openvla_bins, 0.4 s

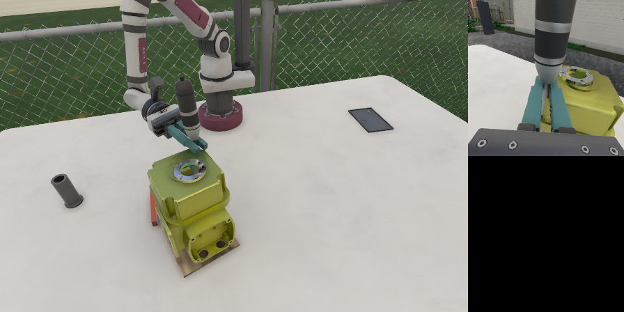R -77 -21 573, 71 55 -45, -70 48 -52, 10. Camera 561, -4 -76 -65

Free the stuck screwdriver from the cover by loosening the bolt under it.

126 129 128 130 165 160 2
